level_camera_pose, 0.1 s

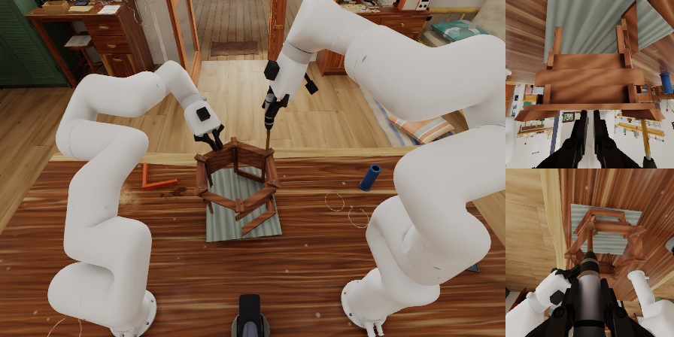R 53 430 594, -35 94 -6, 21 1 -98, 29. L -128 603 612, 50 54 -68, 81 -1 59, 10. Camera 804, 0 77 64, 100 0 0
R513608398465594494521501402029 L468651403550554432581499559010

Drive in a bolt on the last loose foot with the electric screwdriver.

R513609398466594493521501402000 L468653403549555432581500559010
